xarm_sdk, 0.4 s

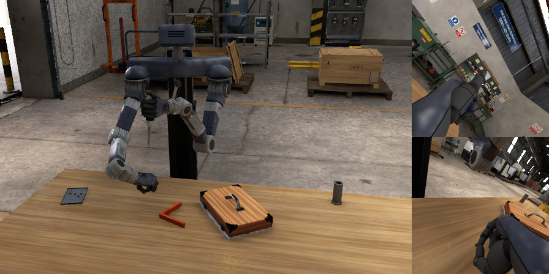R 502 -107 42, -28 11 -95, -37 90 22, 0, tips 18 39 106, 20 51 108, 7 45 63, -10 43 56, -22 42 51. L 562 -132 485, 17 -97 19, -97 -20 -12, 0, tips 64 -96 79, 21 -40 76, 5 -38 76, -11 -35 74, -29 -46 76. Base. Camera 2188 179 946, -93 -2 -35, -2 100 -1
right.set_servo_cartesian([502.2, -106.9, 42.4, 167.2, -12.3, -154.8])
right.set_gripper_position(0)
right.move_thumb(17.8, 39.1, 105.9)
right.move_index(19.6, 51.5, 108.0)
right.move_middle(6.7, 44.6, 62.5)
right.move_ring(-10.0, 43.2, 55.6)
right.move_little(-21.8, 41.8, 50.5)
left.set_servo_cartesian([562.3, -132.2, 484.5, -33.0, -77.2, 133.8])
left.set_gripper_position(0)
left.move_thumb(64.5, -95.7, 79.4)
left.move_index(21.4, -40.1, 76.3)
left.move_middle(4.9, -37.6, 75.5)
left.move_ring(-10.9, -35.5, 74.0)
left.move_little(-28.8, -46.5, 76.0)
base.move(0.0, 0.0, 0.0)

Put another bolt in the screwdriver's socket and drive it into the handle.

right.set_servo_cartesian([495.8, -90.6, 54.0, 162.6, -23.1, -166.1])
right.move_thumb(18.5, 42.8, 104.3)
right.move_index(20.2, 47.4, 105.5)
right.move_middle(6.7, 44.7, 62.4)
right.move_ring(-10.2, 43.5, 55.5)
right.move_little(-21.4, 41.7, 50.4)
left.set_servo_cartesian([562.2, -132.3, 485.0, -33.8, -77.4, 134.6])
left.move_thumb(64.3, -95.8, 79.4)
left.move_index(21.5, -41.8, 71.6)
left.move_middle(4.9, -39.9, 68.8)
left.move_ring(-11.0, -36.9, 67.4)
left.move_little(-28.8, -46.0, 74.3)
base.move(0.0, 0.1, 0.0)
